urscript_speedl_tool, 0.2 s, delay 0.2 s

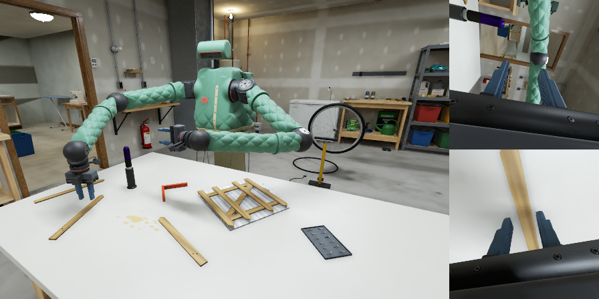R -600 483 837, 0 100 0, 100 0 -5, 38. L -285 243 957, -87 2 49, -1 -100 4, 46. Base. Camera 539, 0 31 95, 100 0 0

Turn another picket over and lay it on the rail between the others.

speedl(in_tool([0.000, 0.000, 0.000, 0.00, 0.00, 0.00]), a=5) # right
rq_move(168) # right
speedl(in_tool([-0.002, -0.003, -0.001, -0.01, 0.01, -0.02]), a=5) # left
rq_move(149) # left
set_base([0.000, 0.000, 0.00])
